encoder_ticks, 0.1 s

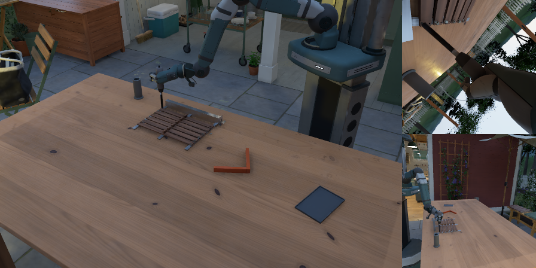R joints 35 67 93 -64 -91, 621 -441 168, 30 -95 -8, 95 30 -8, 0, tips 35 64 103, 20 38 68, 5 36 69. Torso joints 711. Base. Camera 1239 1015 880, -43 -71 -55, -85 52 -1
2451,2813,3106,1323,1012,0,35,64,103,20,38,68,5,36,69,711,0,0,2048

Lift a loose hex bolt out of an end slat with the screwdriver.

2451,2819,3102,1320,1010,0,35,66,102,20,46,58,6,44,59,710,0,0,2048
